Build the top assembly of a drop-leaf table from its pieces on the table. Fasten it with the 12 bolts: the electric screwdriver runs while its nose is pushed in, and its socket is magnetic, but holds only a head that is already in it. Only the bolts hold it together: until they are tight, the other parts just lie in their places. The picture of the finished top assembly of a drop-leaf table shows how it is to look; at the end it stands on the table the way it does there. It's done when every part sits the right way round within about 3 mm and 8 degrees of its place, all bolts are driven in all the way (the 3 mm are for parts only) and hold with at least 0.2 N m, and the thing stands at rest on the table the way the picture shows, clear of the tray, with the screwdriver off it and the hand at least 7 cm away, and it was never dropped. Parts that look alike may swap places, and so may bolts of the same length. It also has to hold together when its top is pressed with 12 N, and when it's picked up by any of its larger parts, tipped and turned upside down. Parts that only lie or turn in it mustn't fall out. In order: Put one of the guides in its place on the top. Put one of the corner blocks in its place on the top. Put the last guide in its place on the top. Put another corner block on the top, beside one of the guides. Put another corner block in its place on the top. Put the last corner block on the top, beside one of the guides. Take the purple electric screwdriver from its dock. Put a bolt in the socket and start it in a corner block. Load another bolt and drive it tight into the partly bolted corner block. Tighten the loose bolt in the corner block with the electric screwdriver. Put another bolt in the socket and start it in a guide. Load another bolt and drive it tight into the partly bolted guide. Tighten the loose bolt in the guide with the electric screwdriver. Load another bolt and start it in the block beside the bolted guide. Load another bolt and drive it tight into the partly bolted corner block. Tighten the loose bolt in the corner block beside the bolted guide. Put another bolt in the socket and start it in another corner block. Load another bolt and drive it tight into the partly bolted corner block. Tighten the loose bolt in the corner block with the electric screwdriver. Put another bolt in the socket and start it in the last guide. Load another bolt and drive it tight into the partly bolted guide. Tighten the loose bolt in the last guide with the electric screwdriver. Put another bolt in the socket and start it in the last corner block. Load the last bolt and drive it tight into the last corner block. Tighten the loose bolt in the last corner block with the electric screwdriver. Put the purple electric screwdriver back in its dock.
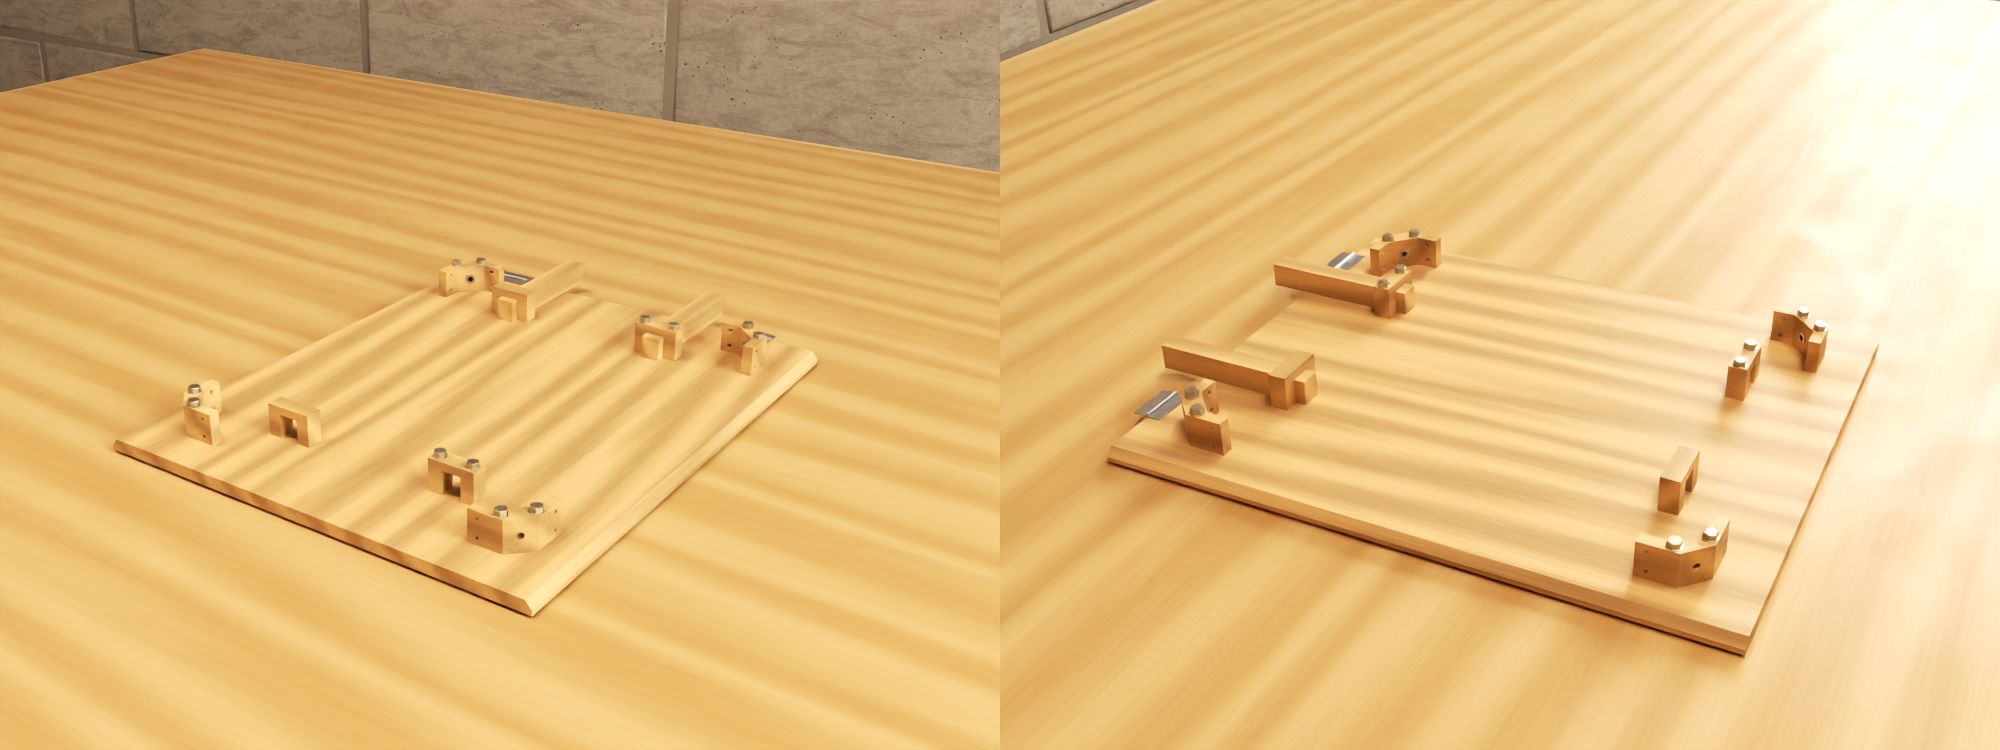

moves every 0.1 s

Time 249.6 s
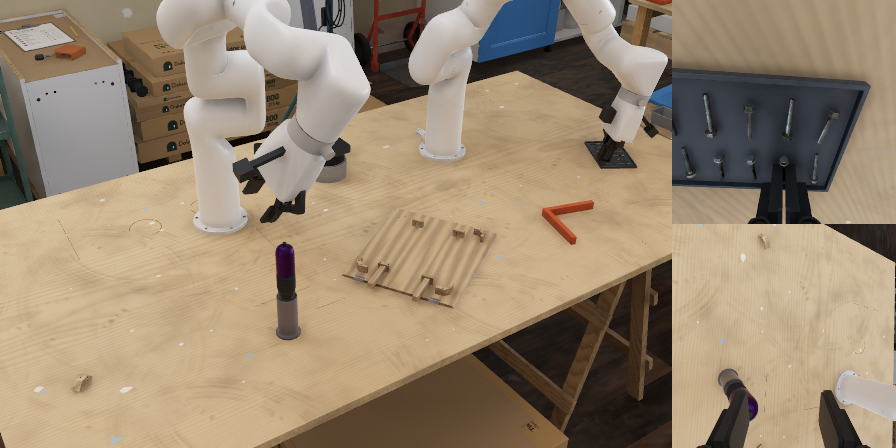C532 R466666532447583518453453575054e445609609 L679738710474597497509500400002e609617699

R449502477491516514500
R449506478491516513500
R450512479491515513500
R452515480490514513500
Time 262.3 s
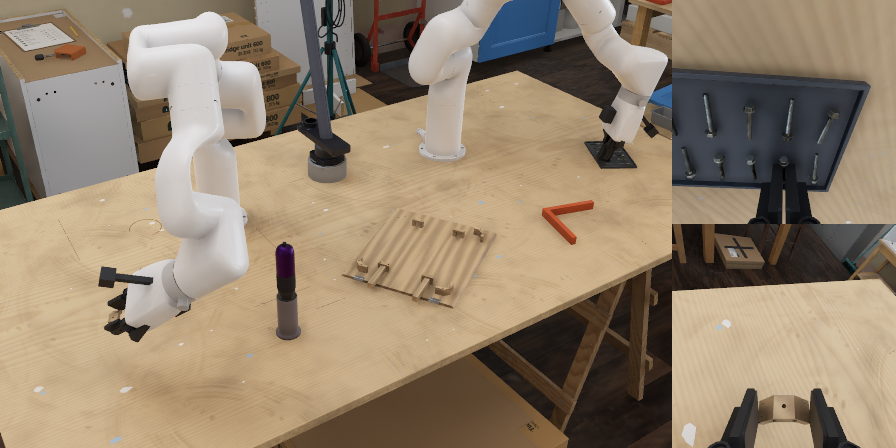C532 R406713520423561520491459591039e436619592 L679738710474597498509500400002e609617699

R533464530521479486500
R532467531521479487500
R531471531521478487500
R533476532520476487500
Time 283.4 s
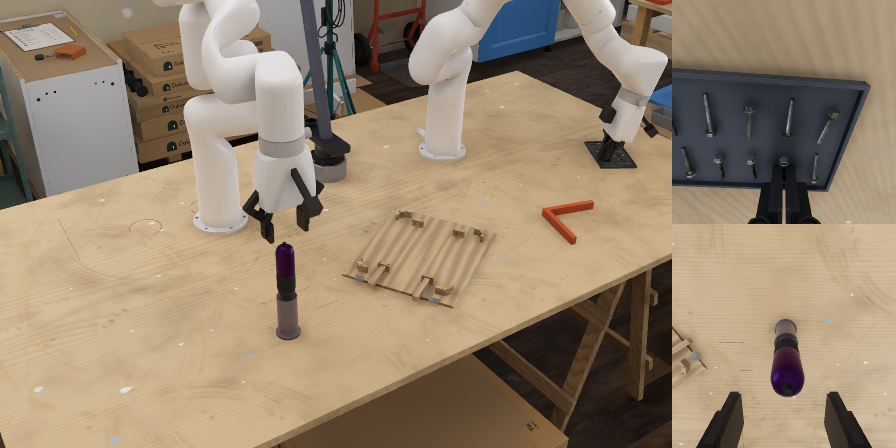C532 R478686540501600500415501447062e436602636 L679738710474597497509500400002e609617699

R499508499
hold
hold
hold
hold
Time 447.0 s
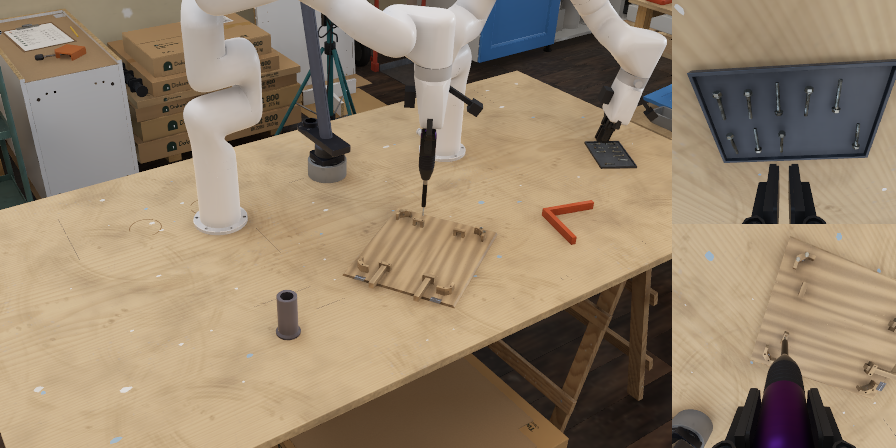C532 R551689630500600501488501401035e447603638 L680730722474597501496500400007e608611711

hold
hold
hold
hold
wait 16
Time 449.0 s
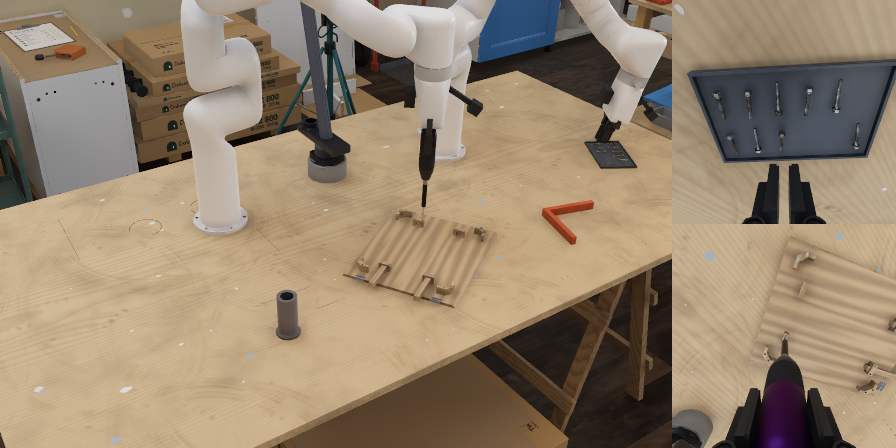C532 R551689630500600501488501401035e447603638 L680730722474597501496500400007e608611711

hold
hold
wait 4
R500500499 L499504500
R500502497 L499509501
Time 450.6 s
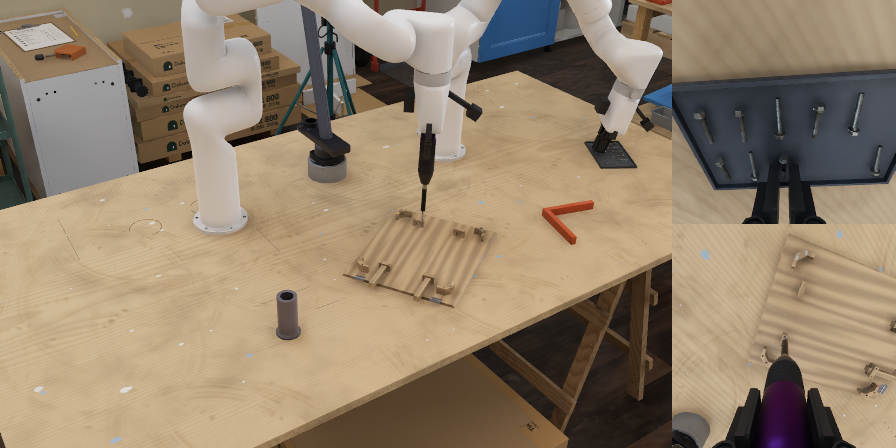C532 R550692629500600501488501401035e447603638 L679738722474597501495500400007e611614709

R500501500 L500501500
L500501500
R500500500
R500500500 L499501500
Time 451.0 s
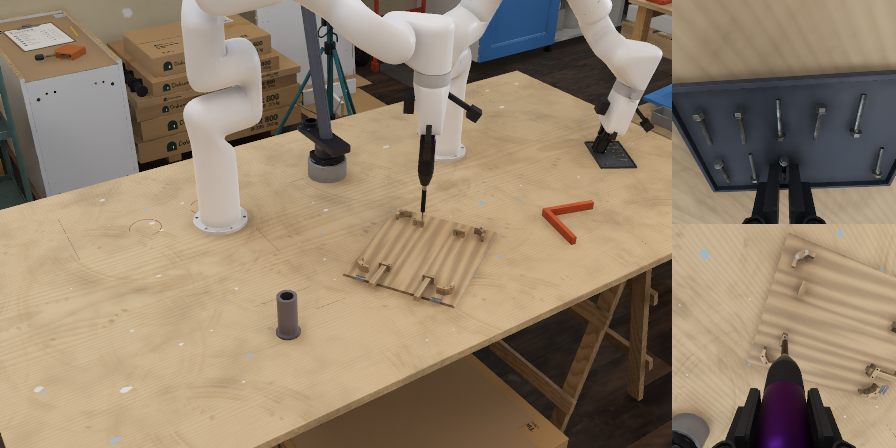C532 R550692629500600501488501401035e448603637 L679738722474597501495500400007e611614709

R500501500
hold
R500501500
L500501499500500500495
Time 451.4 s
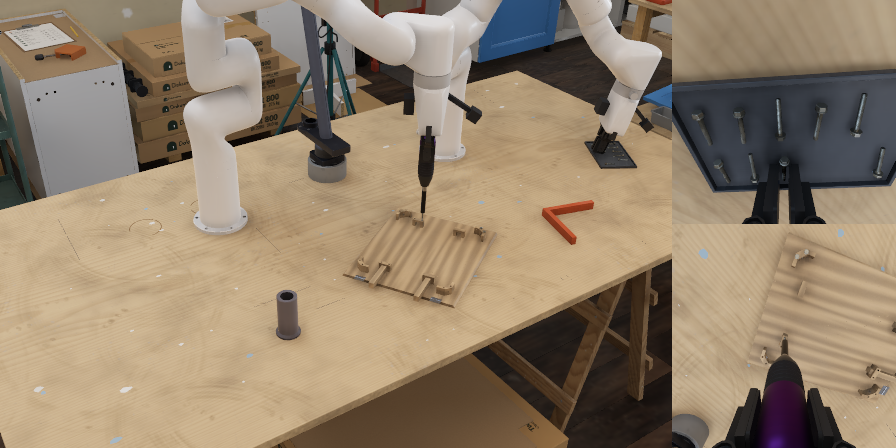C532 R550693629500600501488501401035e448603637 L679738722474597501495500400007e611614709

hold
hold
R500498500
L500501500
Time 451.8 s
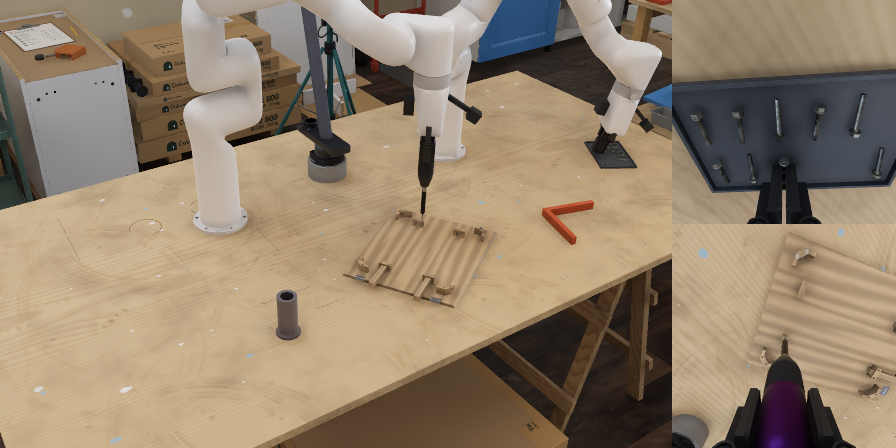C532 R550693629500600501488501401035e448603637 L679738722474597501495500400003e611614709

hold
hold
hold
hold
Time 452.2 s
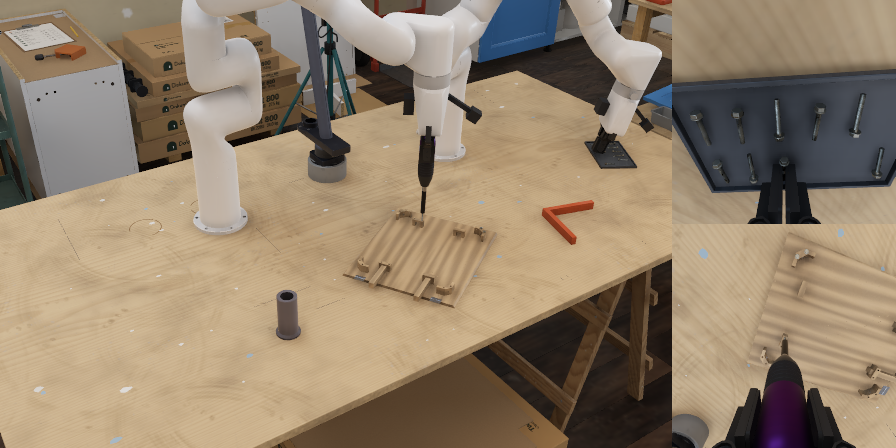C532 R550693629500600501488501401035e448603637 L679738722474597501495500400002e611614709

hold
hold
hold
hold
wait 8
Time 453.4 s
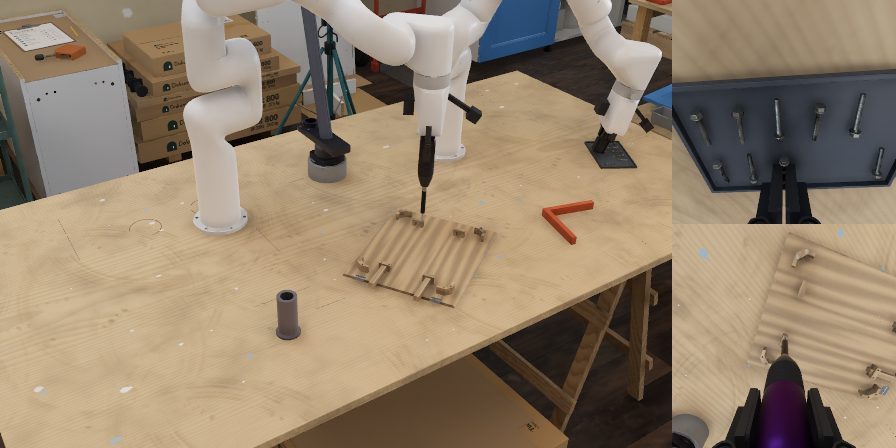C532 R550693629500600501488501401035e448603637 L679738722474597501495500400002e611614709

hold
hold
hold
hold
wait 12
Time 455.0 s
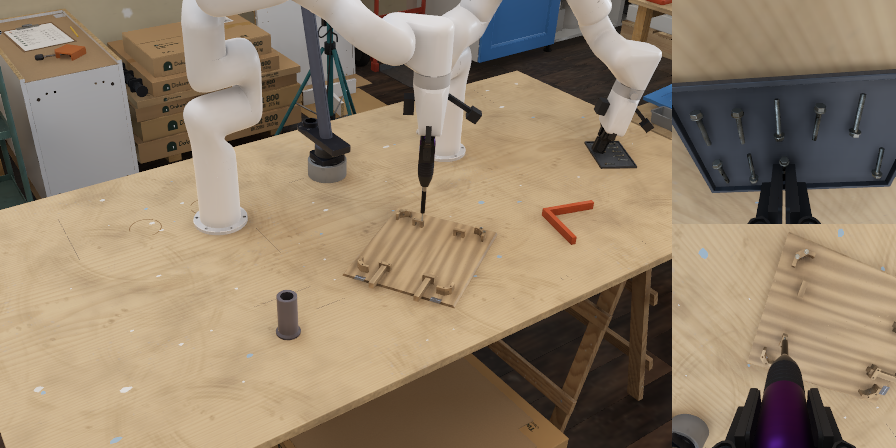C532 R550693629500600501488501401035e448603637 L679738722474597501495500400002e611614709

hold
R500500500 L500498500
R500501500 L500492500
R500503501 L497484497499502500500
R500504501 L491478489496507500500
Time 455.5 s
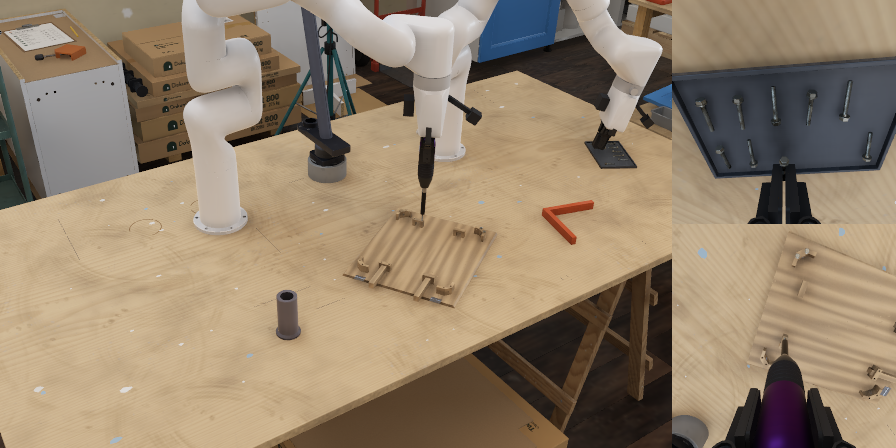C532 R550694629500600501487501401035e448603637 L678734721474597500493499400002e609612710

R500504501 L482477479493513500500
R500503500 L472479467490518500500
R501502500 L466484461488522500500
R501501500 L464488459487523499500
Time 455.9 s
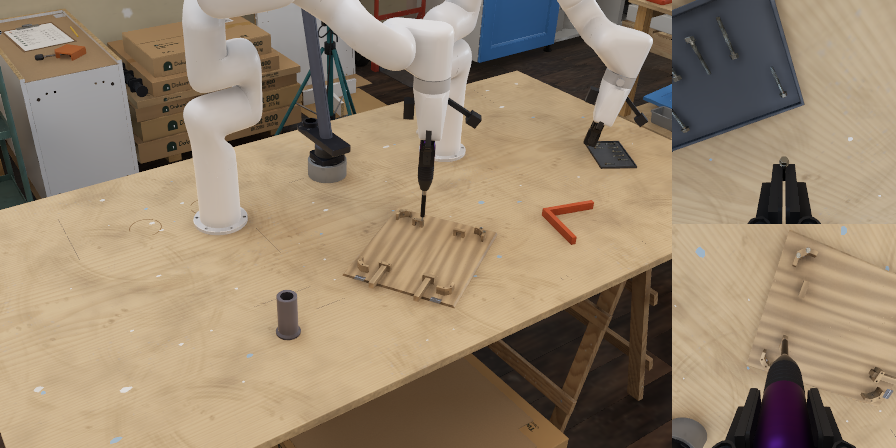C532 R551696630500600501488501401035e449603636 L666726708474596493466484407002e597606717

R500501500 L464489459485524498500
L464492459485524498500
R499501500 L462494458486524497500
R500502500 L462497458486524496500
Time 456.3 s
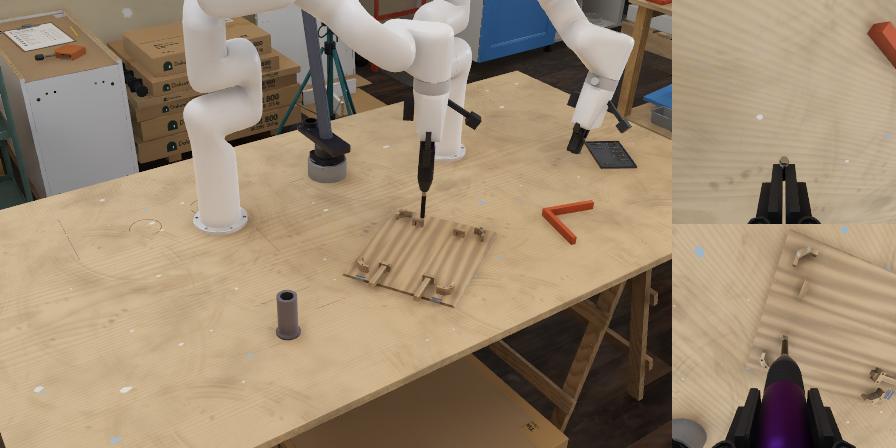C532 R550696630500600501488501401035e449603636 L650723690473595483437469429002e585602724

R499503501 L463498456485524495500
R499504500 L463499456485524495500
R498506500 L464498456486524494500
R498506500 L465499456486523493500
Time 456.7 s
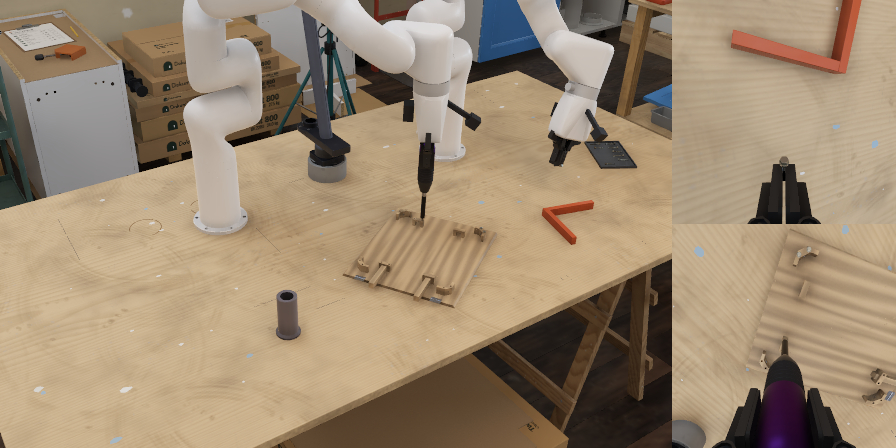C532 R550697630500600501488501401035e449603636 L635722672473592473414464463002e578602729

L466499457485523493500
L465500458485523492500
R499505500 L464500458485522491500
L464500457485522491500
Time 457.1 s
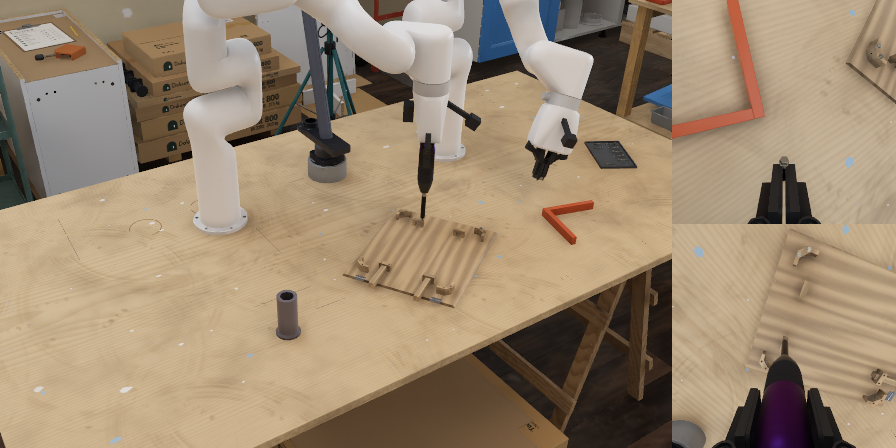C532 R551697630500600501488501401035e449603636 L620722655473589463404470500002e576602731

L465499456485522490500
L463499456485522489500
R498504501 L463499458486521489500
L466499460487519489500
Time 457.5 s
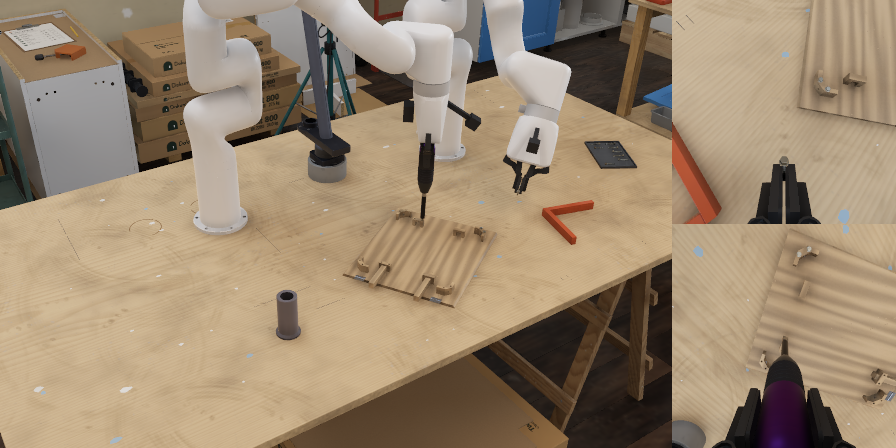C532 R550697630500600501488501401035e449603636 L604722638472585454407488534002e577602728

L474499467489515491500
L481500478492511494500
R498504500 L490499488495506496500
R498504499 L496499495
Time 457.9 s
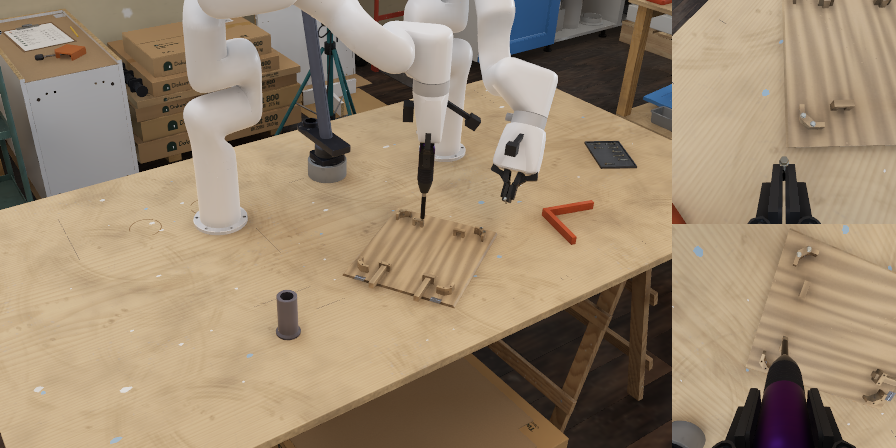C532 R550697630501600501488501401035e449603636 L597721630473582450412500548002e577602724

hold
R499504498
hold
R500504499
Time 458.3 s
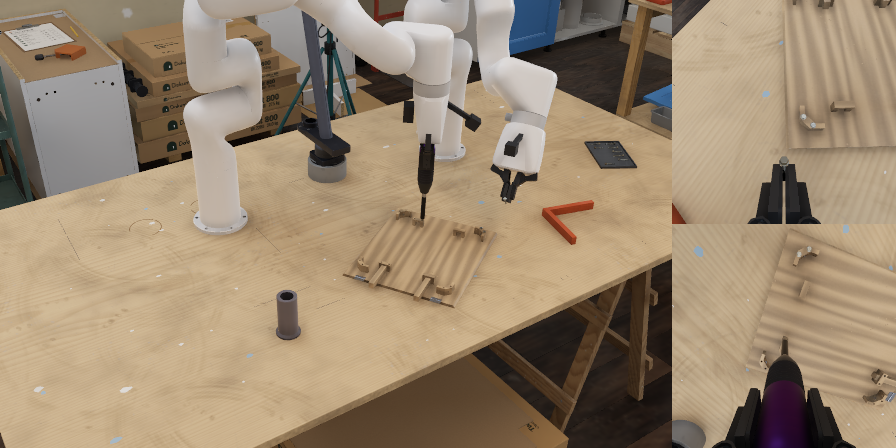C532 R551697629500600502488502401035e449603636 L597721630473582450412500547002e577602724

hold
R499503501
R498503501
hold
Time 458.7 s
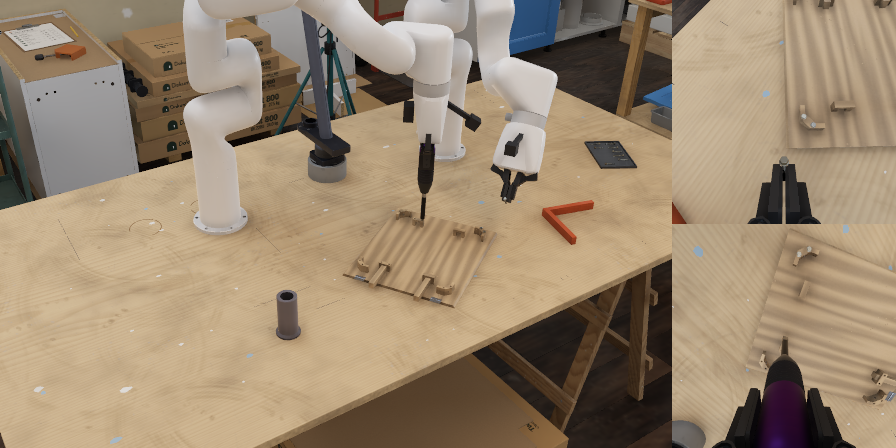C532 R551697630500600501488501401035e449603636 L597721630473582450412500547002e577602724

hold
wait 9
R499502500
hold
R499501500
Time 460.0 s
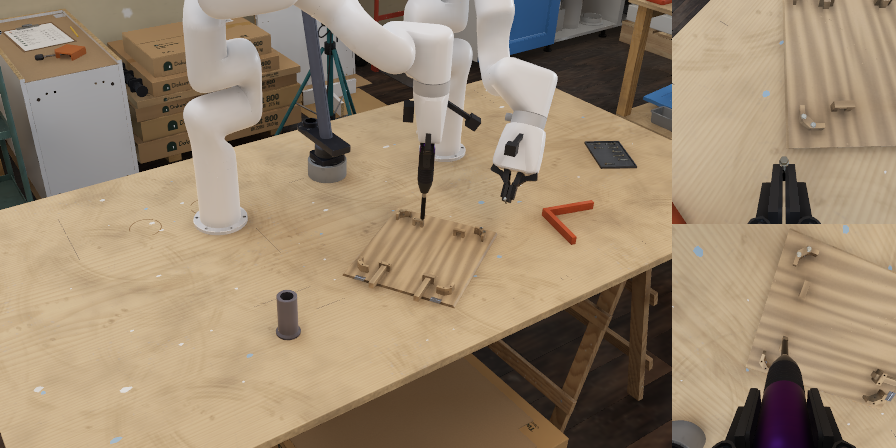C532 R551697630500600501488501401035e449603636 L597721630473582450412500547002e577602724

R500501500
hold
hold
hold
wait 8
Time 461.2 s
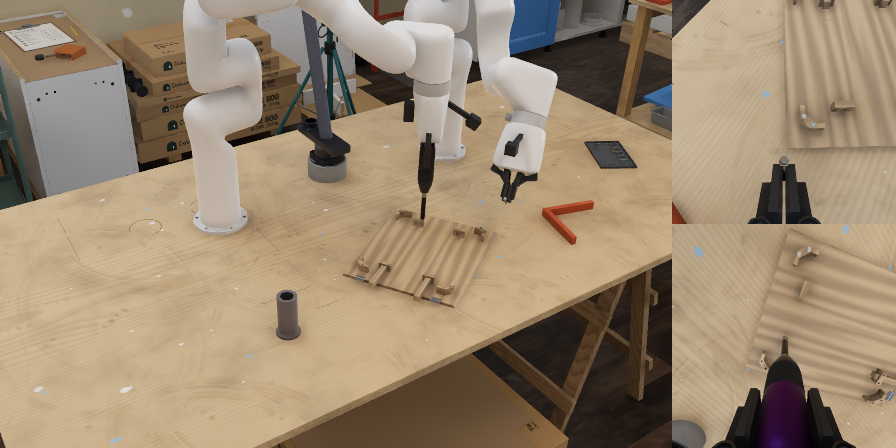C532 R551697630500600501488501401035e449603636 L597721630473582450412500547002e577602724

R498502498502500499500
R496501493505500498500
R494502488509500496500
R491503482512500494500
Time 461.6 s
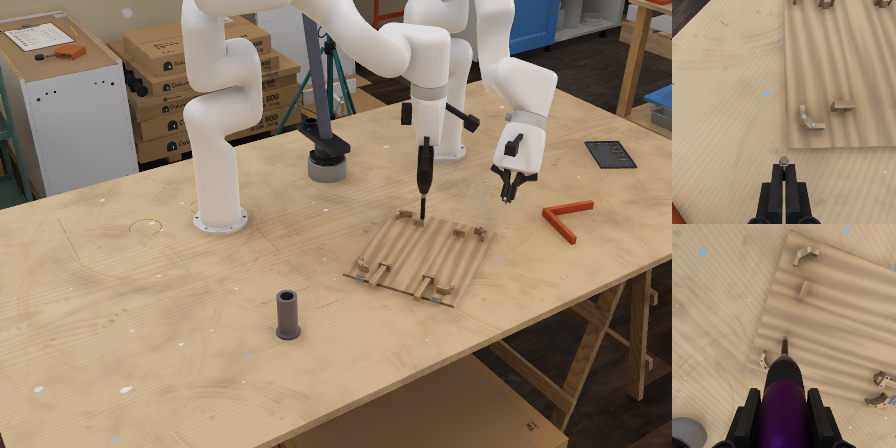C532 R549697627503600508488508401035e447603637 L597721630473582450412500547002e577602724

R489504480515500493500
R488505479515500492500
R489506480514500493500
R491506483511500494500
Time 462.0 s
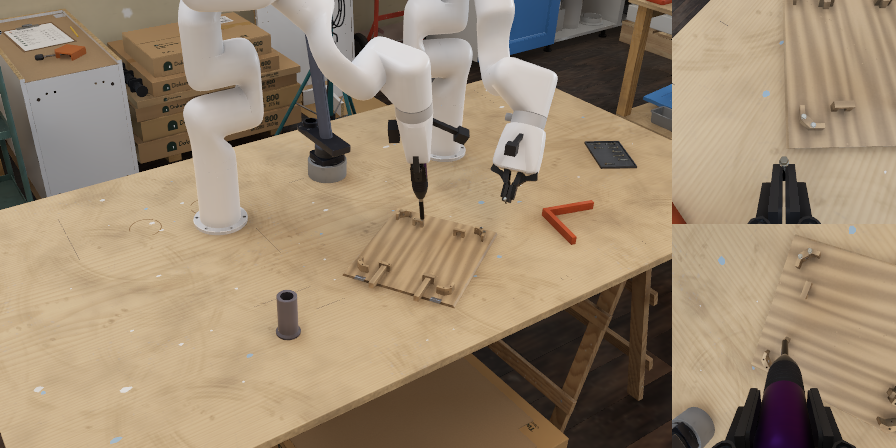C532 R545699619515595529490530405035e444602639 L597721630473582450412500547002e577602724

R492505486509501495500
R495503492
R498501496501500500500
R499499498
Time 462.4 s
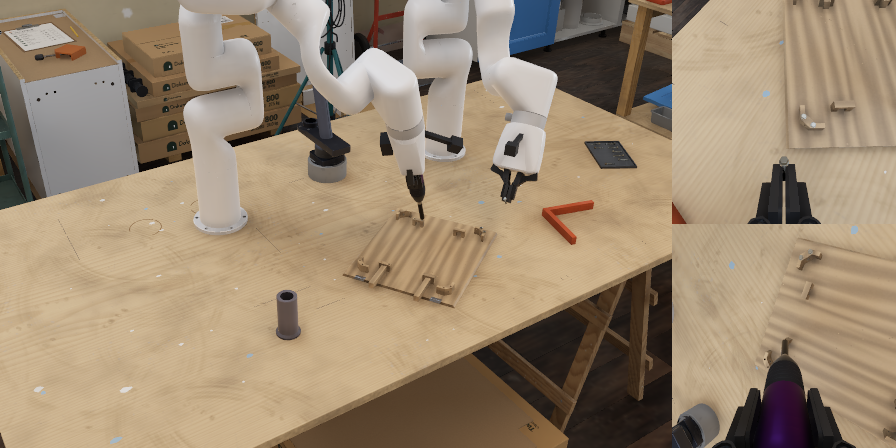C532 R543700616520591537492540409035e444602637 L597721630473582450412500547002e577602724

R499497498
R500495499
R502495500
R501496500
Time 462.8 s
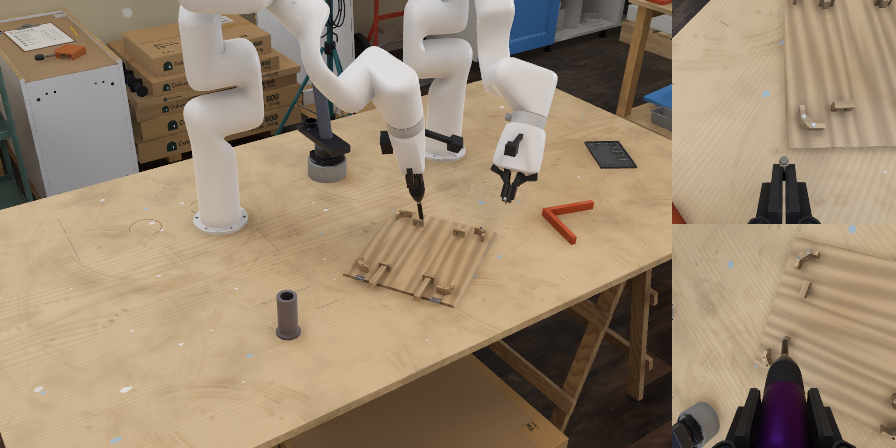C532 R543699615519591537491539408035e444602638 L597721630473582450412500547002e577602724

R500498500
hold
hold
hold
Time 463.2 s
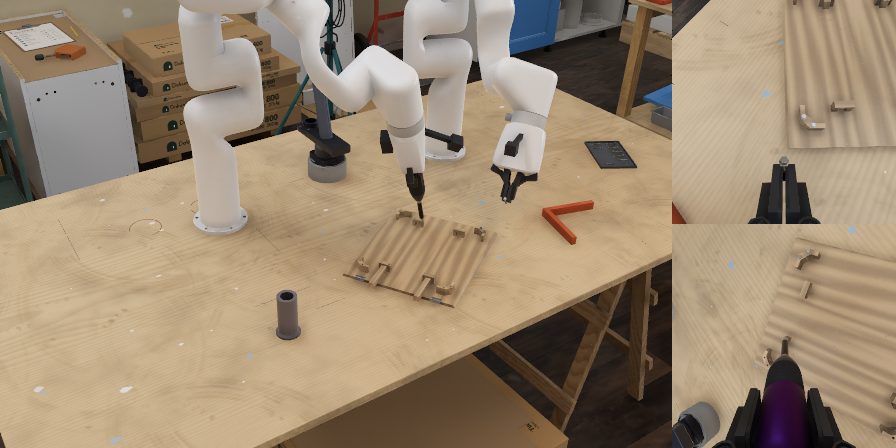C532 R543699615519591537492539408035e444602638 L597721630473582450412500547002e577602724

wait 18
R500497500 L499501499
R501491500 L496501496
R505484496501500499500 L490500491
R513478488502500499500 L483499483
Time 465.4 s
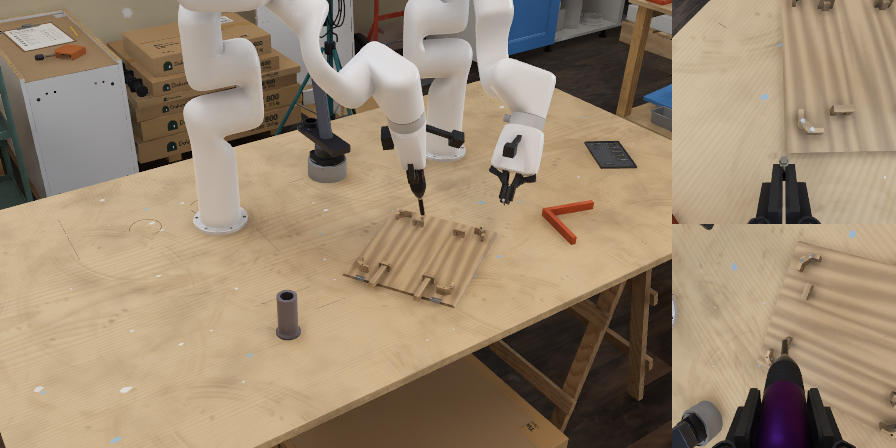C532 R544695615520591537492539408035e443602638 L596722628473582450412500547002e577602722

R522478478504500498500 L479501478
R531480471506500497500 L478505478
R535484467507500497500e522512453 L480505481
R539486465507501496500 L486500487
